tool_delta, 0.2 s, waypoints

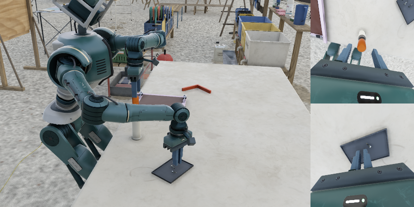R 90 697 1013, 0 100 0, -74 0 -67, 9. L -79 507 1259, 1 100 0, -15 0 -99, 60. Base. Camera 738, 0 41 91, 100 -1 0

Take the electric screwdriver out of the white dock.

R500500500500500500501 L498499519499499500500
